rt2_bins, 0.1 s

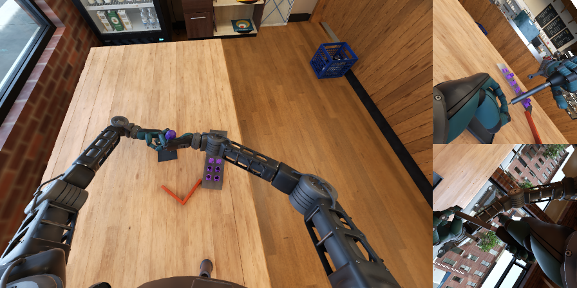R 475 261 215, 56 82 15, -83 54 14, 0, tips 66 95 79, 21 30 72, 5 27 65, -12 29 63. L 455 285 67, -71 -67 -20, -70 66 25, 0, tips 18 -40 106, 20 -50 107, 6 -45 65, -10 -42 58. Base. Head 7 66. Camera 219 7 705, 41 5 -91, 12 -99 0

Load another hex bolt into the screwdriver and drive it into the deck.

0 128 127 129 128 128 128 255 128 128 128 128 128 128 128 128 128 128 128 128 128 128 128 128 128 128 255 128 128 128 128 128 128 128 128 127 128 127 127 128 128 128 128 128
